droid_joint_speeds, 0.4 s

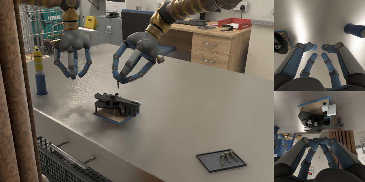R joints 55 61 -106 84 104 -79 -154, 548 -178 148, -43 52 -74, -90 -14 42, 8, tips 0 -10 179, 11 2 179, 1 17 178, -17 -1 178. L joints 27 56 -95 81 57 -81 -18, 676 44 107, 0 0 -100, -23 97 0, 29, tips 0 24 179, 24 0 179, 0 -24 179, -23 1 179. Torso joints 513. Base. Camera -404 -375 488, 92 14 -37, 15 -99 1

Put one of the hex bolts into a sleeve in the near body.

[-0.15, -0.09, 0.00, -0.27, 0.03, 0.00, -0.22, 1.00, 0.000, 0.000, 0.000, 0.000, 0.000, 0.000, 0.000, 0.000, 0.000, 0.000, 0.000, 0.000, 0.00, 0.00, 0.00, 0.01, 0.00, 0.00, 0.00, 0.86, 0.000, 0.000, 0.000, 0.000, 0.000, 0.000, 0.000, 0.000, 0.000, 0.000, 0.000, 0.000, 0.000, 0.000, 0.000, 0.000]
